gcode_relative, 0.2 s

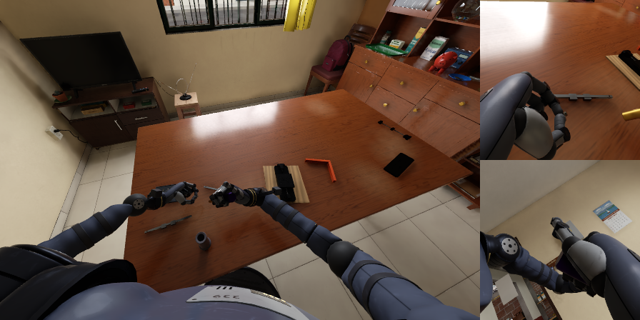R 296 105 255, -90 34 27, 43 66 62, 0, tips 65 96 78, 22 42 85, 5 39 79, -11 37 75, -29 43 74. L 406 241 74, 3 -75 -66, -100 -7 2, 0, tips 19 -41 106, 19 -54 107, 7 -45 63, -10 -43 56, -22 -42 51. Base. Head 9 50. Camera 127 13 696, 63 10 -77, 16 -99 0

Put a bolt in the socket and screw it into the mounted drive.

T1 G91 G1 X-0.8 Y0.0 Z-2.2
T2 G91 G1 X-3.5 Y-8.2 Z0.1 A-2.4 B0.1 C-3.8 S0.5
